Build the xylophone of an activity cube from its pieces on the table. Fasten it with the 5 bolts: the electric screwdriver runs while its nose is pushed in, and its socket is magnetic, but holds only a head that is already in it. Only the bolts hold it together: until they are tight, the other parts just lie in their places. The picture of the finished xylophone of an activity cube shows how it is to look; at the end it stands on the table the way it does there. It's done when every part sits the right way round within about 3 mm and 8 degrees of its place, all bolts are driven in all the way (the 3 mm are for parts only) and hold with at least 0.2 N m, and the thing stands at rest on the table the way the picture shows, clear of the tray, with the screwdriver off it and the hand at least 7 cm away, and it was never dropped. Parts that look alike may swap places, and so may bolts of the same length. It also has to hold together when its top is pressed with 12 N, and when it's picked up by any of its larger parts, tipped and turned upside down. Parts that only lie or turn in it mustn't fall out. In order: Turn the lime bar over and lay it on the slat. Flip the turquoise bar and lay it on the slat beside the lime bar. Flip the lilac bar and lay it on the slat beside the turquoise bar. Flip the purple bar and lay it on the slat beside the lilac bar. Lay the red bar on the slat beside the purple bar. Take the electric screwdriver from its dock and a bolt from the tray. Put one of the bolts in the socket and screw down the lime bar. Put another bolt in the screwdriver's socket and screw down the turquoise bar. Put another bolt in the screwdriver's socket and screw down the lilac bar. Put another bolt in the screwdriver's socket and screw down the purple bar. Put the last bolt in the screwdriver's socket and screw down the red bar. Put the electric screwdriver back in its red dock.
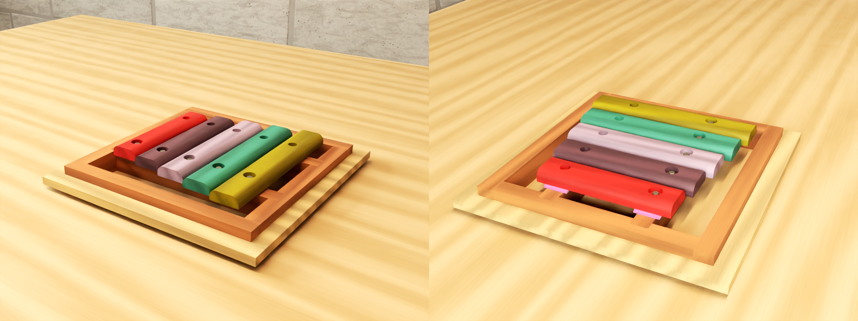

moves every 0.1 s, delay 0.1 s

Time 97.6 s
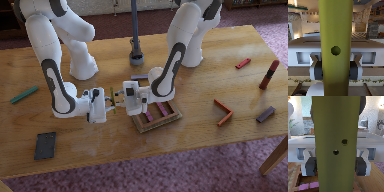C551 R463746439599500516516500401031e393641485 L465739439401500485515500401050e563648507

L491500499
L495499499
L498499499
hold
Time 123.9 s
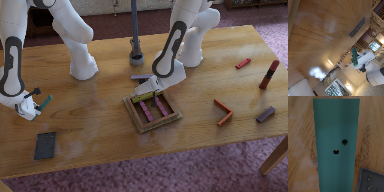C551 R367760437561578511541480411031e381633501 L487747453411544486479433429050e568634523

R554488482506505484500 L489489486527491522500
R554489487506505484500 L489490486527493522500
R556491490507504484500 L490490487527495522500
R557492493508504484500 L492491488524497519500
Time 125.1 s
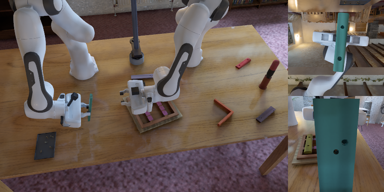C551 R436749431597520516518492402031e387638489 L471738440401500485515500401050e571647506

R544499515507501488500 L500500500
R537498513505500491500
R532495510503500494500
R525493506
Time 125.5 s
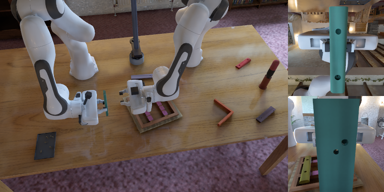C551 R457748438599501516516500401031e390642484 L471738440401500485515500401050e570647506

R518493503
R510496502
R504499501
hold
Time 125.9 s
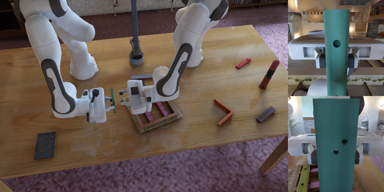C551 R463746439599500516516500401031e393641485 L471738440401500485515500401050e570647506

hold
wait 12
L496500499
L492500499
L488501499501499500500
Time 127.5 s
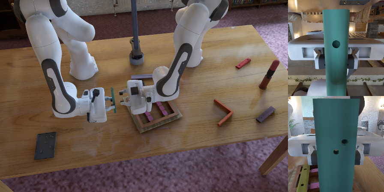C551 R463746439599500516516500401031e393641485 L470738440401500485515500401050e570648506

L487501497
L486501498
L488500498
L490500498
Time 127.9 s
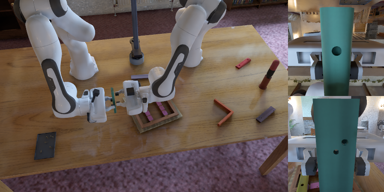C551 R463746439599500516516500401031e393641485 L465739439401500484516501401050e568649505

L494500498
L496500499
hold
L500500501
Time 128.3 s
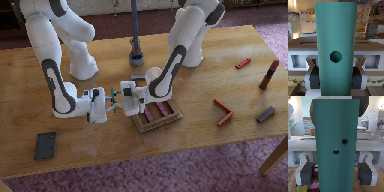C551 R463746439599500516516500401031e393641485 L462738439401500484516501401050e567650504

L501500500500500500478
hold
L500500500
hold
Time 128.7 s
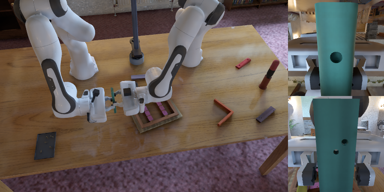C551 R463746439599500516516500401031e393641485 L462739439401500484516501401039e567650504

L500500500500500500494
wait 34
R500500500500500500519
hold
hold
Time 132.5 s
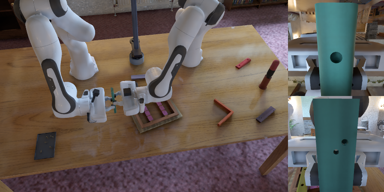C551 R463746439599500516516500401031e393641485 L462739439401500484516501401031e567650504

hold
hold
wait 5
R499500500
R495500499
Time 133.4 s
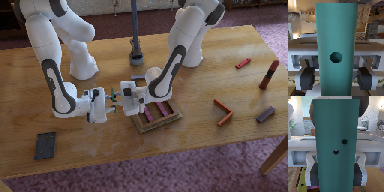C551 R463746439599500516516500401050e393641485 L462739439401500484516501401031e567650504

R487500498
R474500495 L501499500
R466500494e484501502 L505499501
R466500494 L512500502499500500500
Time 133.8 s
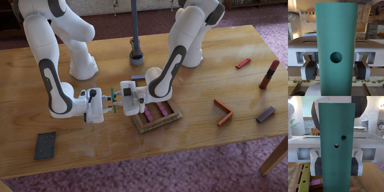C551 R458746438599500516516500401050e391641485 L462739439401500484516501401031e567650504

R473500496 L517501503498500499500
R484500498 L517502504495501496500
R493500499 L514502506490502492500
L513505508484504487500
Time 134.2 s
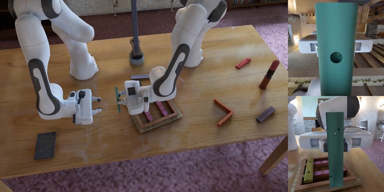C551 R446746436599500516516500401050e386641486 L468739440401502484516496401031e569648506

L513508511479506484500
R500500500 L515509512477508482500
L516509513475509480500
L516510513474511480500
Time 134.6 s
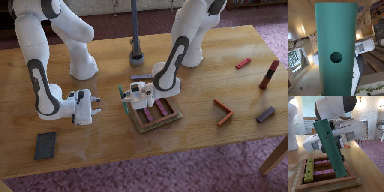C551 R446746436599500516516500401050e385641486 L474742444402519489504466406031e568642512

L517511513475513480500
L517512513476515481500
L517512513476516481500
L516513513477518482500
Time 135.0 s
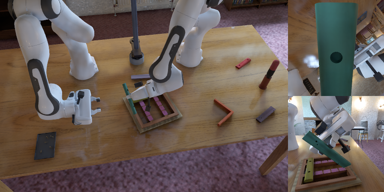C551 R446746436599500516516500401050e385641486 L482746450409542495475436427031e567637518

L516512512478520482500
L517513512479521483500
L517512511480522483500
L516512512482524484500
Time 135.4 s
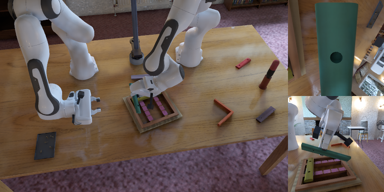C551 R446746436599500516516500401050e385641486 L489752455422563501441428464031e565635523

L516511511483525485500
L517513511484526485500
L516513511485527485500
L516514512487528486500
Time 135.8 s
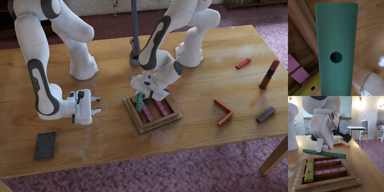C551 R446746436599500516516500401050e385641486 L496757459440580508421440508031e564633526

L516514511488529487500
L516514511490530487500
L516513511491531487500
L517514512493531488500
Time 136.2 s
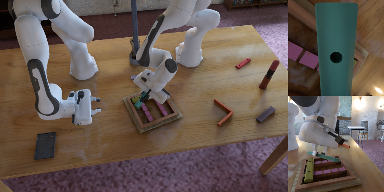C551 R446746436599500516516500401050e385641486 L503763464462591514424461552031e563633527

L516513512495530489500
L513511510498526490500
L510509508499521492500
L507511505500514495500
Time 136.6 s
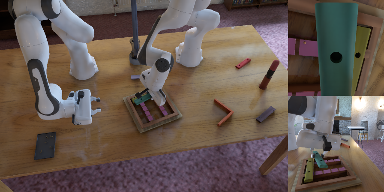C551 R446746436599500516516500401050e385641486 L510768469484597518449476583031e561634527

L505514504500508497500
L503515502500504499500
L501512500
hold
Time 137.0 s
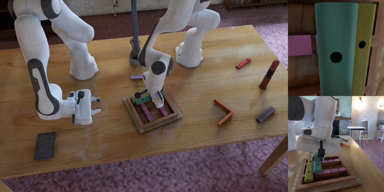C551 R446746436599500516516500401050e386641486 L512773470492598520461479590031e560636524

L500502500
hold
hold
hold
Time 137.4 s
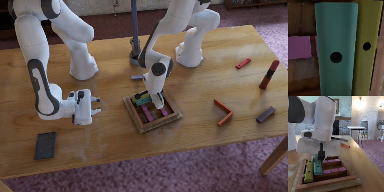C551 R446746436599500516516500401050e385641486 L512775470492598519461479590031e559637523

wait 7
L499503499500499500500
L499507499
L499509500499499500500
L499507500
L499504500
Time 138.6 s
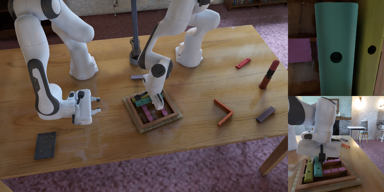C551 R446746436599500516516500401050e386641486 L512778470492598519460479589031e558638521

L500503500
hold
L500501500500500500514
L500500500500500500506
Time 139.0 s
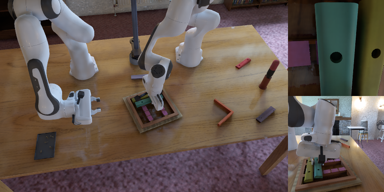C551 R446746436599500516516500401050e385641486 L512779470492598518460480589031e558639520

hold
L500500500
hold
hold
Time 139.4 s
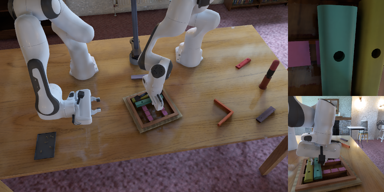C551 R446746436599500516516500401050e385641486 L512779470492598519460480589037e558639520

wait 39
L500497500
L501492499
L501486498
L501480501498501499500
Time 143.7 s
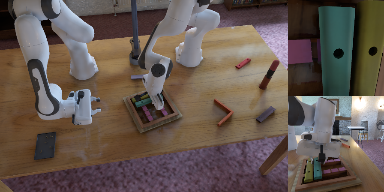C551 R446746436599500516516500401050e385641486 L512777470492598518460480589037e558638521

L498480509496502497513
L494487521493504495500
L493494534490506493500
L493496545489507493500
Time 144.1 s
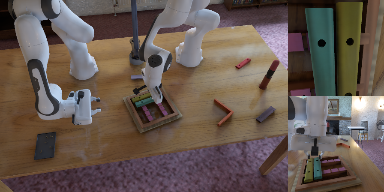C551 R446746436599500516516500401050e385641486 L511770476497599511463489592048e560633529

L495498551490508494500
L498500553493509495500
L501502554496510497500
L503504555499510499500
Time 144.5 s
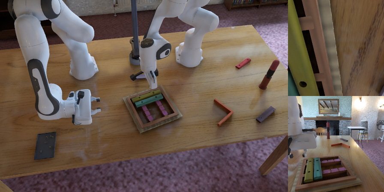C551 R446746436599500516516500401050e385641486 L509769497506600497474505596050e559628541

L505506553501509501500
L506507548503508503500
L506510539504507504500
L504513527504505503500
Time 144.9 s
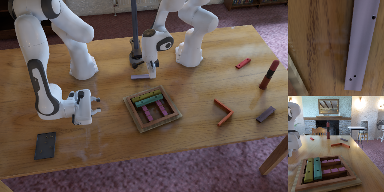C551 R446746436599500516516500401050e385641486 L512771518503600497486503599050e562626549

L503515516503503502500
L501515506
L501512501
hold
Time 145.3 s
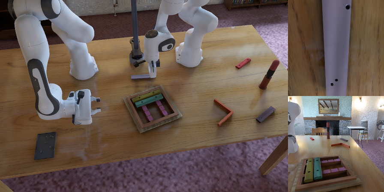C551 R446746436599500516516500401050e386641486 L513777524501600500490500600050e557628546

hold
R500500500 L500500500
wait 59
L500504501
L500509501
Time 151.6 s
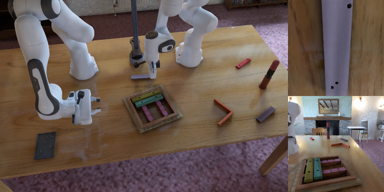C551 R446746436599500516516500401050e385641486 L513778524500600500490500600050e555628545

L500512500
L500512500
L500510500
L500509500
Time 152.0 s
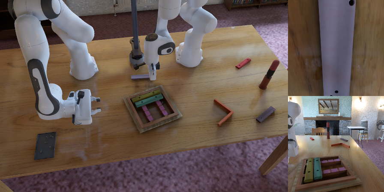C551 R446746436599500516516500401050e386641486 L513782524501600500490500600050e550631542

L500507500
L501506500
L500503500
hold
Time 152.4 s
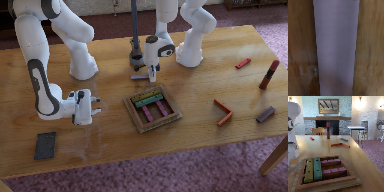C551 R446746436599500516516500401050e386641486 L513786524500600500490500600050e546634540

hold
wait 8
L500501500
hold
hold
